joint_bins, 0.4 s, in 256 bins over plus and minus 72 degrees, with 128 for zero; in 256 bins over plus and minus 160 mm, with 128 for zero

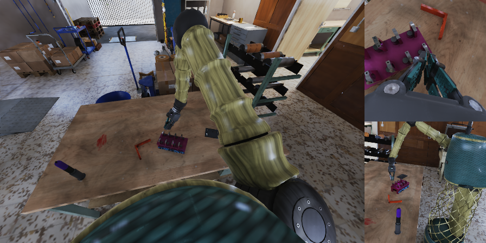R joints 118 6 -7 98 54 -45 28, 723 -216 893, -6 54 -84, 100 9 -1, 6. Torso joints 769. Base. Head -27 47. Camera 121 -37 1617, 61 -31 -73, -45 -89 0

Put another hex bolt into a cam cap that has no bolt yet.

127 127 128 128 130 129 127 15 129 128 128 128 128 128
